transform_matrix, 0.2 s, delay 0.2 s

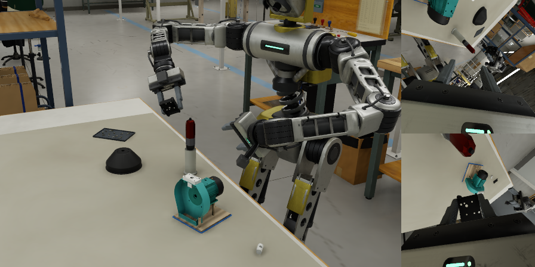R 432 -140 257, 28 60 -75, -59 72 36, 46. L 454 153 256, -24 -88 -40, 38 -47 80, 58. Base. Camera 1278 920 724, -62 -68 -38, -74 67 1
right matrix: -0.756 -0.594 0.277 0.432 -0.347 0.721 0.600 -0.140 -0.556 0.357 -0.751 0.257; gripper: 0.046
left matrix: 0.892 0.381 -0.244 0.454 -0.043 -0.466 -0.884 0.153 -0.450 0.798 -0.400 0.256; gripper: 0.058
base: 0.000 0.000 0.000

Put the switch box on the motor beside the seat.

right matrix: -0.377 -0.780 0.499 0.460 -0.436 0.625 0.648 -0.064 -0.817 0.027 -0.576 0.281; gripper: 0.040
left matrix: 0.894 0.378 -0.241 0.454 -0.043 -0.464 -0.885 0.149 -0.446 0.801 -0.398 0.256
